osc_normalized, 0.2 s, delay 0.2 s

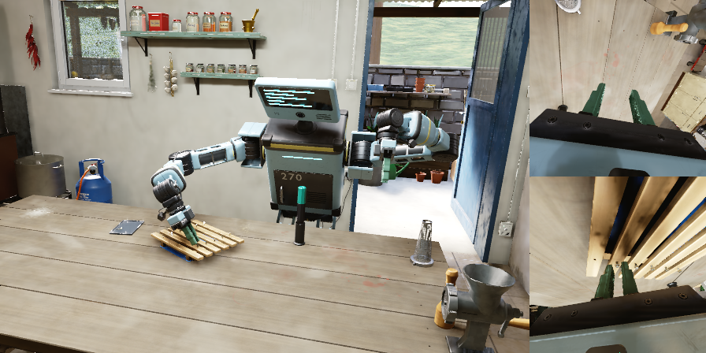R 579 -321 63, 0 52 -86, -100 -2 -1, 14. L 457 330 328, 42 0 -91, 91 0 42, 44. Base. Camera 1877 245 691, -94 -22 -26, -24 97 3

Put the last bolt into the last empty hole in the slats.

[-0.055, -0.133, 0.048, -0.126, -0.026, 0.031, 0.74, 0.000, 0.000, 0.000, 0.000, 0.000, 0.000, 0.20, 0.000, 0.000, 0.000]
